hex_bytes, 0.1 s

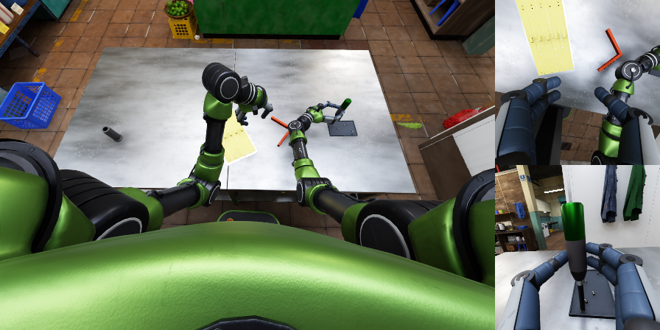R 443 687 545, 99 -9 12, 13 1 -99, 23, tips 0 -21 144, 12 19 145, -12 19 146. L 24 529 389, 8 98 17, 97 -12 20, 50, tips 0 34 145, 12 -33 146, -12 -33 146. Base. Camera 1577, 0 93 36, 100 0 0

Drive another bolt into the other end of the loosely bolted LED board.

7F58067FF800800800EE88008008008008008008008008008008008008008008009A2800800800800800800800800800800800800
